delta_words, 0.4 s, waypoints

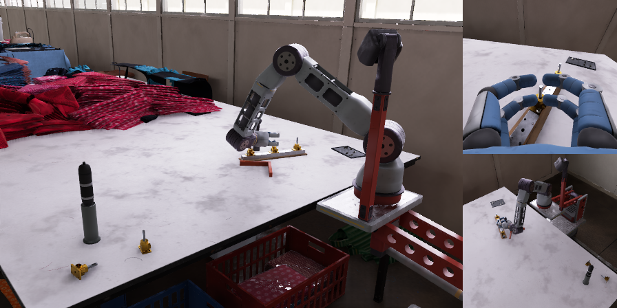R 193 544 1792, 63 20 75, 78 -9 -62, 7, tips 18 -11 130, 18 12 131, -18 12 130, -18 -12 130. Base. Camera 635, 1 33 94, 100 -2 0

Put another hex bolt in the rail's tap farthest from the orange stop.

R up 32 tipaway 0 close 1t500501500i500500500m500500500r500500500 B500500500
